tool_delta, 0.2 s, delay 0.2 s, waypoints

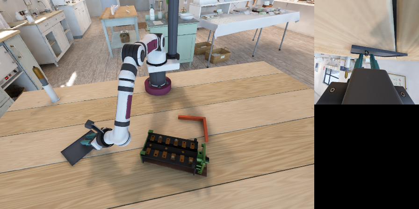R -336 519 368, -80 50 32, -37 0 -93, 21. Camera 539, -3 66 75, 100 4 0

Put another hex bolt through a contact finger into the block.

R500500503500500500479
